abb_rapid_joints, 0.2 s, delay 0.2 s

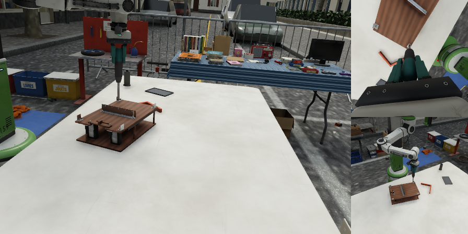R joints 80 79 -98 117 -104 88 101, 668 -125 1026, -1 0 -100, -89 -46 0, 32. Torso joints 548. Base. Camera 1051 -1332 1266, -9 93 -36, 99 13 7
MoveAbsJ [80.0,78.8,-98.5,117.2,-103.6,87.9,101.2], vmax, fine, tool0;
g_MoveTo 32.4;
Set_torso [548.3];
Set_base [0.0,0.0,0.0];

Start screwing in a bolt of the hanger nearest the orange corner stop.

MoveAbsJ [79.6,80.2,-99.7,116.9,-103.0,86.2,88.2], vmax, fine, tool0;
g_MoveTo 0.0;
